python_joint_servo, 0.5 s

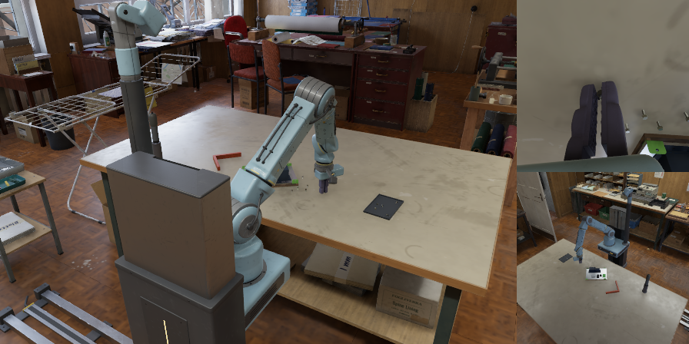R joints 18 44 22 101 -36 46 -52, 583 -28 788, -1 0 -100, -84 54 0, 6. Torso joints 432. Base. Camera -696 -570 1543, 75 49 -44, 54 -84 -2
arm.servo_j([0.309, 0.771, 0.378, 1.768, -0.633, 0.800, -0.907])
arm.gripper.move(0.006)
torso.move(0.432)
base.move(0.000, 0.000, 0.000)

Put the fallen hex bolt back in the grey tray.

arm.servo_j([0.503, 0.788, 0.383, 1.727, -0.642, 0.830, -1.125])
arm.gripper.move(0.000)
